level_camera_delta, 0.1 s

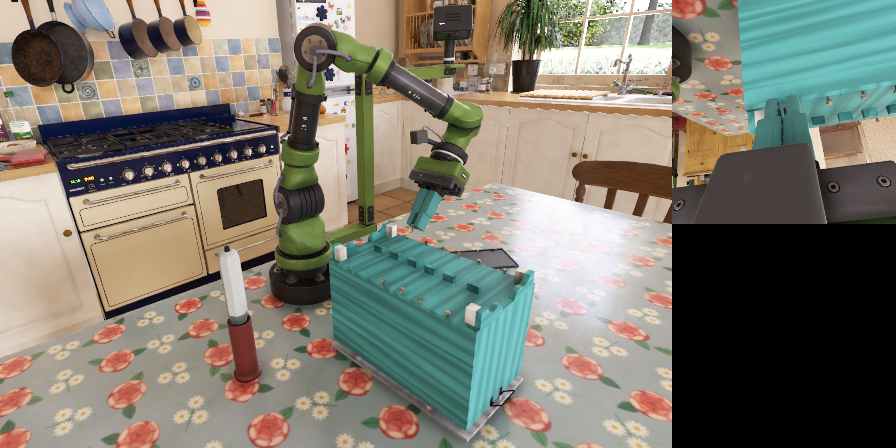R 140 295 695, -47 77 -42, 66 -1 -75, 6. Camera 500, -2 39 92, 100 5 0

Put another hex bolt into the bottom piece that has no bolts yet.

R492503491500500500494
